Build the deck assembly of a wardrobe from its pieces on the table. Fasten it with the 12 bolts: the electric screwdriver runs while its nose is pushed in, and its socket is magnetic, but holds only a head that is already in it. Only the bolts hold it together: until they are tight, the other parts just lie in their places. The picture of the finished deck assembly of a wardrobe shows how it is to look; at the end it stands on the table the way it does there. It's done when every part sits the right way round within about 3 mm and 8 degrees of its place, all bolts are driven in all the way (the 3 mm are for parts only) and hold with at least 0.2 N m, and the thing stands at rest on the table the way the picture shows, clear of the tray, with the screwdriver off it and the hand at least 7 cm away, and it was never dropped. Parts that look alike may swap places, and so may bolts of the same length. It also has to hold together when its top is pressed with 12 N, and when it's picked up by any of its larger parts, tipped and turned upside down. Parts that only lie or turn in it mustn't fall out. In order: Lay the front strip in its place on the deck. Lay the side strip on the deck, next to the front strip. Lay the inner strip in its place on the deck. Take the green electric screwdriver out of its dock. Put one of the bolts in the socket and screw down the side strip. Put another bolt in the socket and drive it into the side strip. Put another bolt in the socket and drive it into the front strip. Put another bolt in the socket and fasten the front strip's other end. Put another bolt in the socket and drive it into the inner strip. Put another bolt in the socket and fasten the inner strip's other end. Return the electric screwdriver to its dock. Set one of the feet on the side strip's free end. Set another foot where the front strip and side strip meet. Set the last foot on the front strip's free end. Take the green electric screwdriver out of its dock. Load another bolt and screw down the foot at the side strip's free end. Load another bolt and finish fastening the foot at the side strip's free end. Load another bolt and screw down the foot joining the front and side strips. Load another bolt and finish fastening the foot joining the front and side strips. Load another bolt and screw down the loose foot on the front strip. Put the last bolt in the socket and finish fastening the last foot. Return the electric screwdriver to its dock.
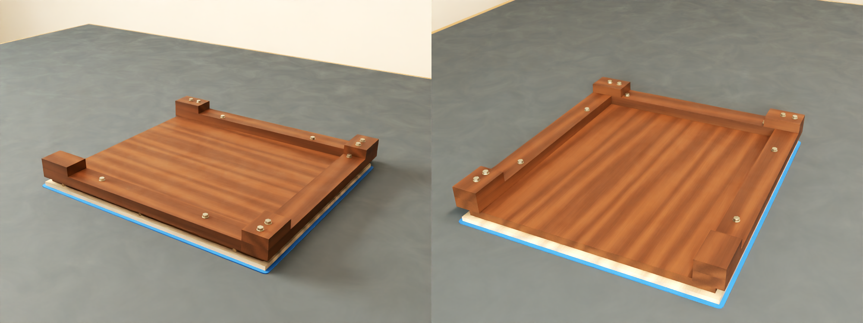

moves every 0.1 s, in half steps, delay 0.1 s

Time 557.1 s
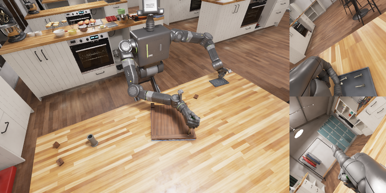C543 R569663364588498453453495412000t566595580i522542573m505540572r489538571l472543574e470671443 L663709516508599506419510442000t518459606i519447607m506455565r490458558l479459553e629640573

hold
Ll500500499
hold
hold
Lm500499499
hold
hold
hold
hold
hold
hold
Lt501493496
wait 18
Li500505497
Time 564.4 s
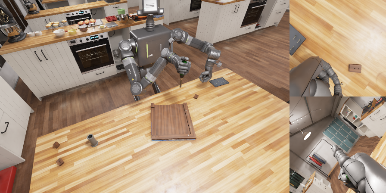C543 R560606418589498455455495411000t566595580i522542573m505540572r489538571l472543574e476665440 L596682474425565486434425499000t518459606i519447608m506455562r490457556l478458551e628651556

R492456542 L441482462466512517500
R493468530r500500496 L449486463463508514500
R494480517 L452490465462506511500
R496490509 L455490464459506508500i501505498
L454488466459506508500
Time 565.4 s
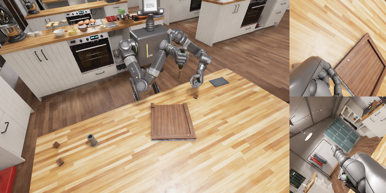C543 R559598426589498455455495411000t566595580i522542573m505540572r489537570l472542574e485660440 L572675456412534467453431555000t518459606i519447608m506455562r490457556l478458551e618667559

L457490465459504508500
L456490467459506508500
L454492466459506508500
L457494465460506510500
L455492464460506510500
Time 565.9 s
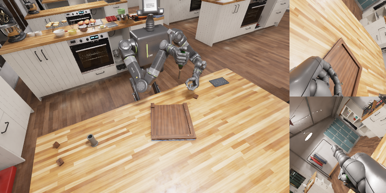C543 R559598426589498455455495411000t566595580i522542573m505540572r489537570l472542574e485660440 L562673448408515463460451578000t518459606i519447608m506455562r490457556l478458551e608677559

L455492464458506509500
L455492464459506508500
L455494464459504508500
L455492464461504508500
L454492466461506508500
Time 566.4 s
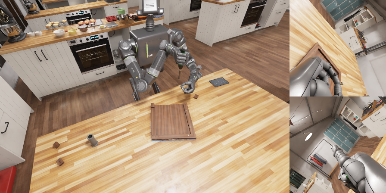C543 R559598426589498455455495411000t566595580i522542573m505540572r489537570l472542574e485660440 L552671439406496466468477592000t518459606i519447608m506455562r490457556l478458551e597686554

L460490468464504507500
L466490473469504506500
L473494481478502505500
R497496501 L480496486484502501500
L488498492491500500500
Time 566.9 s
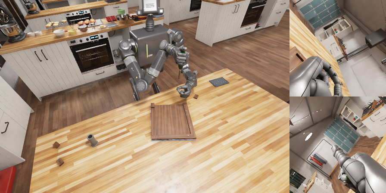C543 R559598426589498455455495411000t566595580i522542573m505540572r489537570l472542574e485660440 L544669433406482472471499596000t518459606i519447608m506455562r490457556l478458551e581693546

L495496496496500500500
hold
hold
hold
hold
hold
hold
hold
hold
Lt501492495
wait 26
Li501504498
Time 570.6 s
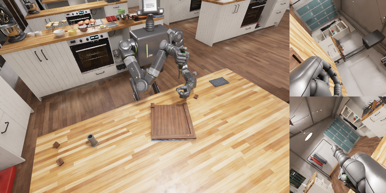C543 R559598426589498455455495411000t566595580i522542573m505540572r489537570l472542574e486660440 L543669432406481472472501596000t518459606i519447608m506455562r490457556l478458551e578694544

hold
hold
hold
hold
hold
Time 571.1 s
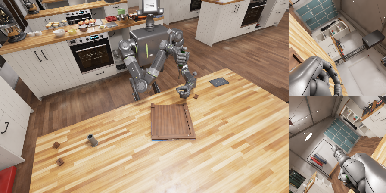C543 R559598426589498455455495411000t566595580i522542573m505540572r489537570l472542574e486660440 L543669432406481472472501596000t518459606i520447608m506455562r490457556l478458551e578694544

Li500505497
Lt501496498i501507495
Li501507496
hold
R497500501
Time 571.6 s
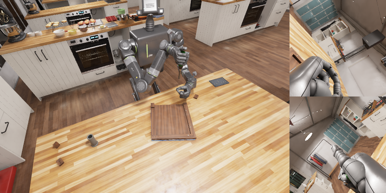C543 R559598426589498455455495411000t566595580i522542573m505540572r489537570l472542574e486660440 L543669432406481472472501596000t518457605i520448607m506455562r490457556l478458551e578694544

R496514498501500503500
R497496501500500500500
R499490502500500500500 Lt501495498
hold
hold
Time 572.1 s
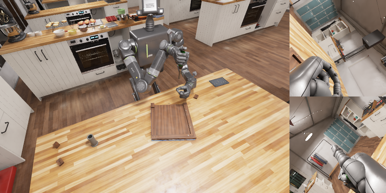C543 R559598426589498455455495411000t566595580i522542573m505540572r489537570l472542574e486660440 L543669432406481472472501596000t518457605i520448607m506455562r490457556l478458551e578694544

R497498501
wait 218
R496498500
R486504496500504500500
R475512488500508500500
R455524477502514501500
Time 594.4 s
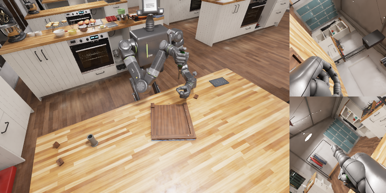C543 R558599426589497454454495411000t566595580i522542573m505540572r489537570l472542574e485660440 L543669432406481472472501596000t518457605i520448607m506455562r490457556l478458551e578694544

R441532466501518503500
R429542459499522502500e436528495
R425546457500524500500
R421550457500526500500
R416548457502526501500e429542520
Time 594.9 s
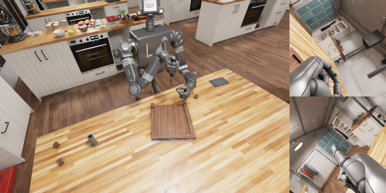C543 R543608416580498440440495420000t566595580i522542573m505540572r489537570l472542574e473667440 L543669432406481472472501596000t518457605i520448607m506455562r490457556l478458551e578694544

R417546455500526500500e440560545
R419546456500526500500e447560553
R422548455501526503500
R422546455501526503500
R423546456500526500500
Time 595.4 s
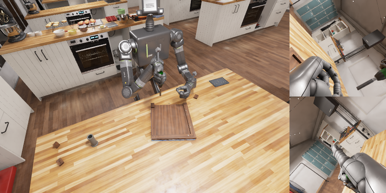C543 R523620405566498425425495434000t566595580i522542573m505540572r489537570l472542574e458678448 L543669432406481472472501596000t518457605i520448607m506455562r490457556l478458551e578694544

R423552456500526500500
R424552454500526500500
R426550455502526501500e438506520
R429546459502524501500
R437540464502522501500
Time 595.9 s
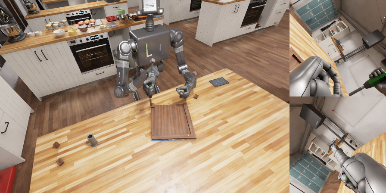C543 R504633394549498413413495451000t566595580i522542573m505540572r489537570l472542574e441682454 L543669432406481472472501596000t518457605i520448607m506455562r490457556l478458551e578694544

R453530474502516501500
R468518483500512500500
R484508492
hold
R500498500
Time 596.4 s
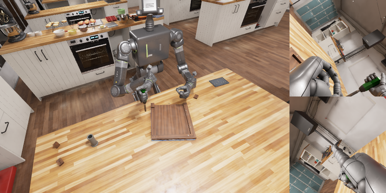C543 R494638389540497408408495460000t566595580i522542573m505540572r489537570l472542574e434682457 L542669432406481472472501596000t518457605i520448607m506455562r490457556l478458551e578694544

hold
hold
hold
R502498501502500501500
hold
hold
R499496502
hold
hold
hold
R502498501
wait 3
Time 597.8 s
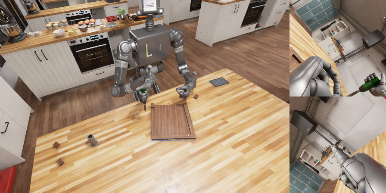C543 R494638389540498408408495460000t566595580i522542573m505540572r489537570l472542574e434682457 L543669432406481472472501596000t518457605i520448607m506455562r490457556l478458551e578694544

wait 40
Lt500497499i500504498r499500499
L501502503497504497500t501495498i501505497
L501504503493508492500t501495497i501506496
L498510504487512485500t501494497i501506496
L496514505483516479500
L495518506479520473500
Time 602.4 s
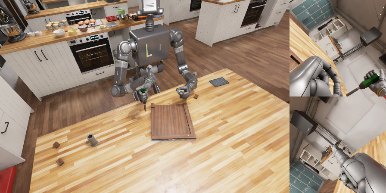C543 R494638389540498408408495460000t566595580i522542573m505540572r489537570l472542574e434682457 L542670432404485477476507597000t518457605i519448608m507455562r490457556l478458551e578694543

L497518505478524472500
L497518505478524472500
L497518505478524472500
L495518506478522470500
L494518508478522470500
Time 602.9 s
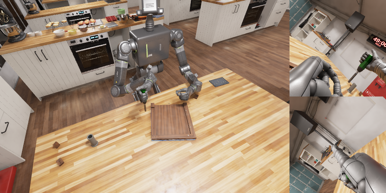C543 R494638389540498408408495460000t566595580i522542573m505540572r489537570l472542574e434682457 L541675434400504496497527596000t518457605i519448608m507455562r490457556l478458551e582692535

L494518508478522470500
L496518509478524472500
L494518508479524473500
L492518507479524473500
L492520507478524472500
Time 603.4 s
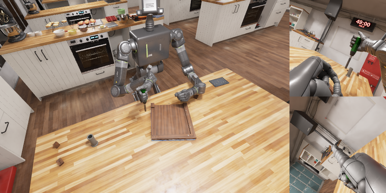C543 R494638389540498408408495460000t566595580i522542573m505540572r489537570l472542574e434682457 L540681436405528512523542588000t518457605i519448608m507455562r490457556l478458551e586688527

L491520509478524472500
L493520510478522472500
L493518510478522470500
L493518510478522470500
L491516509478522472500
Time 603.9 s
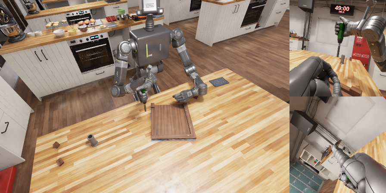C543 R494639389540498408408495460000t566595580i522542573m505540572r489537570l472542574e434682457 L539687438417552521549548573000t518457605i519448608m507455562r490457556l478458551e589684520

L491516509478524472500
L491518511478524472500
L491518511478524472500
L491518511478522472500
L491516511478522472500
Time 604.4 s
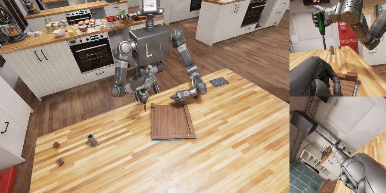C543 R494639389540498408408495460000t566595580i522542573m505540572r489537570l472542574e434682457 L537693440436573524572545552000t518457605i519448608m507455562r490457556l478458551e591681514

L491518511478522472500
L492518512478524472500
L492518514478524472500
L492518514478522472500
L492518514478522472500
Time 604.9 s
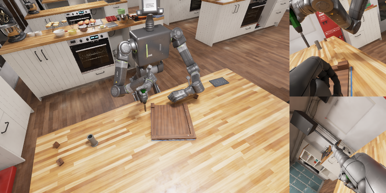C543 R494639389540498408408495460000t566595580i522542573m505540572r489537570l472542574e434682457 L536698442460590519589534529000t518457605i519448608m507455562r490457556l478458551e593678511

L492520514478522472500
L492518514478524472500
L492520514479522473500
L493518515482520476500
L495514511486516483500
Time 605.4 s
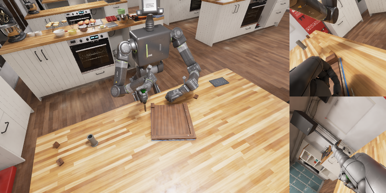C543 R494639389540498408408495460000t566595580i522542573m505540572r489537570l472542574e434682457 L535704445484598507599516507000t518457605i519448608m507455562r490457556l478458551e594676509

L497506507491510487500
L498502504494504493500
hold
hold
hold
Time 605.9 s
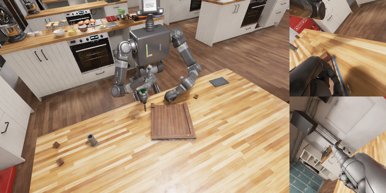C543 R494639389540498408408495460000t566595580i522542573m505540572r489537570l472542574e434682457 L535706446494600500600506499000t518457605i519448608m507455562r490457556l478458551e594676509

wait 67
L501500503
L504508502
L504518500498502499500
L507532499
L505538498
L504534500
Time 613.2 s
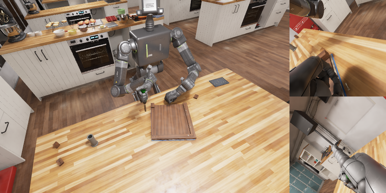C543 R494639389540498408408495460000t566595580i522542573m505540572r489537570l472542574e434682457 L535709445494600500600506498000t518457605i519448608m507455562r490457556l478458551e594677509

L502524501
L502516501
L502512501
L499510502
L499506502
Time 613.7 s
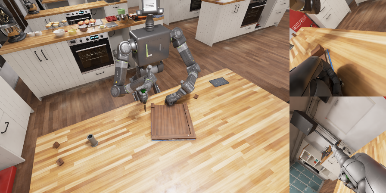C543 R494639389540498408408495460000t566595580i522542573m505540572r489537570l472542574e434682457 L536716445494600500600506498000t518457605i519448608m507455562r490457556l478458551e593678511

hold
hold
hold
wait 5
L501500503
hold
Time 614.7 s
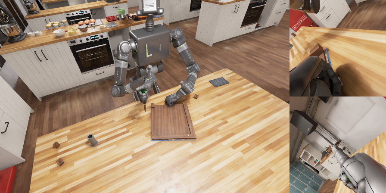C543 R494639389540498408408495460000t566595580i522542573m505540572r489537570l472542574e434682457 L536717445494600500600506498000t518457605i519448608m507455562r490457556l478458551e593678511

L500500504
L498500508
L499502511
L500500513500498500500
L500502515500494500500
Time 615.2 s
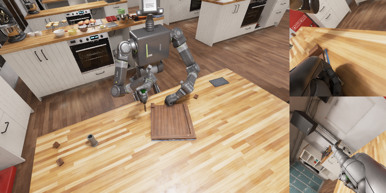C543 R494639389540498408408495460000t566595580i522542573m505540572r489537570l472542574e434682457 L536717446494600499600506498000t518457605i519448608m507455562r490457556l478458551e593678512

L499502517500484500500
L501500518500476500500
L501500518500472500500
L501500518500470500500
L498500519500470500500
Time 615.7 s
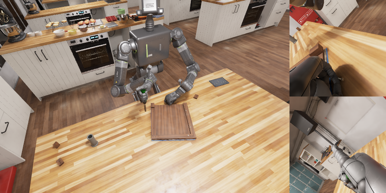C543 R494639389540498408408495460000t566595580i522542573m505540572r489537570l472542574e434682457 L536717449494600499599506511000t518457605i519448608m507455562r490457556l478458551e595681518

L498500519500470500500
L501500518501472498500
L500500515501474498500
L501500512500480500500
L500500509500486500500
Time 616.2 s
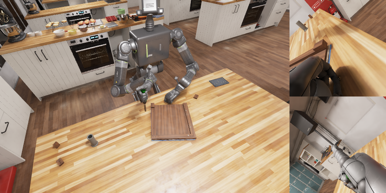C543 R494638389540498408408495460000t566595580i522542573m505540572r489537570l472542574e434682457 L535717453495600498594505534000t518457605i519448608m507455562r490457556l478458551e596683526

L502502505498492499500
hold
hold
hold
hold
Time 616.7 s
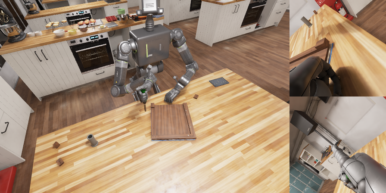C543 R494638389540498408408495460000t566595580i522542573m505540572r489537570l472542574e434682457 L535717454495600497591506540000t518457605i519448608m507455562r490457556l478458551e596684529

Le514490493
L499500502
L500494500
L500482500
L500462500
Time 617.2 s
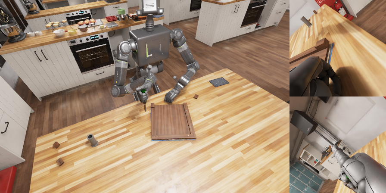C543 R494638389540498408408495460000t566595580i522542573m505540572r489537570l472542574e434682457 L535716454495600497591506540000t518457605i519448608m507455562r490457556l478458551e597683529

L499448502
L498448504
L498460504
L501476503
hold
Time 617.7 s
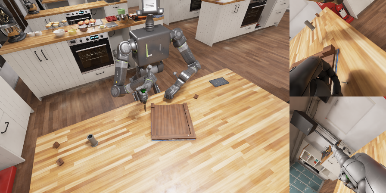C543 R494638389540498408408495460000t566595580i522542573m505540572r489537570l472542574e434682457 L535706455495600497591506540000t518457605i519448608m507455562r490457556l478458551e599681526

hold
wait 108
L500498500500502500500t501496498i501505497m500501501r500500501l500500501
L498498499500508500500t500502500i500499499m500501505r501503503
L496498498502516501500t500508501i499494500m500501506r501503506l501502504
L494498499502524501500t500509502i499492501m500501507r500501506l501502507
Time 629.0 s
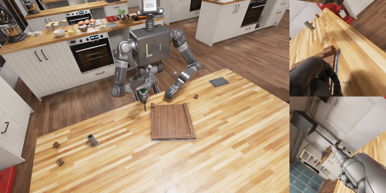C543 R494638389540498408408495460000t566595580i522542573m505540572r489537570l472542574e434682457 L535706454495600497592505539000t518457605i519448608m507455564r490458557l478458551e599681525

L492498498499532502500t500507501i499494500m500500504r500500504
L492498498499536502500r500500502
L490498498499538502500i500499500m500500502r500500502l500500502
L489498499502538501500t500501500m500500502r500500502
L490498498502538501500r500500502
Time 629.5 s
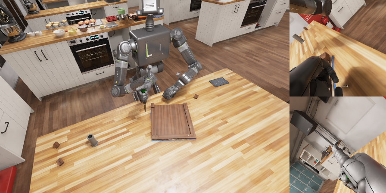C543 R494638389540498408408495460000t566595580i522542573m505540572r489537570l472542574e434682457 L533706454494600499599506514002t518466606i518440608m507456571r490460563l478461558e599678518

L490498498500538500500m500500502r500500502
L490498498499538502500
L492498498499536502500m500500502
L494498499502528501500
L496498500500520500500
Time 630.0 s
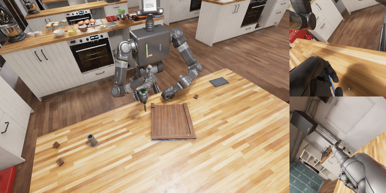C543 R494639389540498408408495460000t566595580i522542573m505540572r489537570l472542574e434682457 L531706453493600501598507483003t518466606i518440608m507456573r490460566l478461559e596675509

L497498501500512500500
hold
hold
hold
hold
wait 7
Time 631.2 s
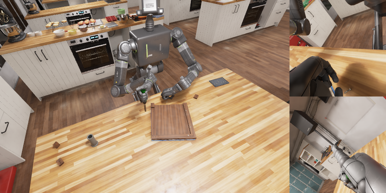C543 R494639389540498408408495460000t566595580i522542573m505540572r489537570l472542574e434682457 L530706453493600502596507474003t518466606i518440608m507456574r490460566l478461559e594674506

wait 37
L499502502
L499510502499498502500
L499522502
L501536503
L501540503
L499536502
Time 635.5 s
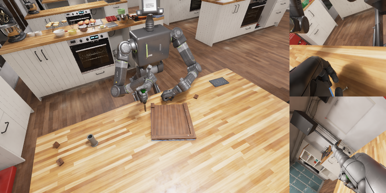C543 R494639389540498408408495460000t566595580i522542573m505540572r489537570l472542574e434682457 L530711453492600502596508474003t518466606i518440608m507456574r490460566l478461559e594675507

L500526500
L500516500
L502506501
L501502503
hold
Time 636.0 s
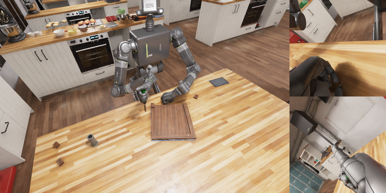C543 R494639389540498408408495460000t566595580i522542573m505540572r489537570l472542574e434682457 L530716452492600502596508474003t518466606i518440608m507456574r490460566l478461559e592677508

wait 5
L501500503
L501502503
L499504502
L499504502
L499504502i500501500
Lt500499500i500501499
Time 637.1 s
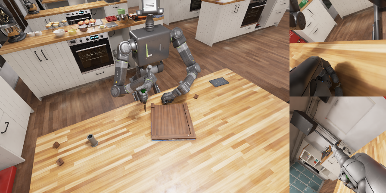C543 R494638389540498408408495460000t566595580i522542573m505540572r489537570l472542574e434682457 L530717453492600502596508474003t518466606i518440608m507456574r490460566l478461559e592677508

Lt500497499i500504498m500500499r500500499l501500499
Lt500494498i501506497m500500497r500500497l501500497
Lt500494498i501506497
Lm500500497r500500497
Lt500505503i499497503m499500503r500500503l500500503
L501500503t500504502i499498502r500500503
